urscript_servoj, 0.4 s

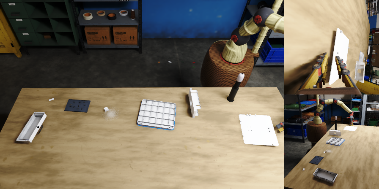R joints -29 28 48 56 -51 77 44, 667 116 802, 17 -78 -60, 11 -59 80, 23. Torso joints 68. Base. Camera 1380 -694 1893, -66 0 -75, 0 100 0
servoj([-0.5121, 0.4818, 0.8316, 0.9723, -0.8926, 1.3420, 0.7615])
rq_move(210)
set_torso([0.068])
set_base([0.000, 0.000, 0.0000])

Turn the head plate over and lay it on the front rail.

servoj([-0.5127, 0.4899, 0.8326, 0.9690, -0.8928, 1.3387, 0.7658])
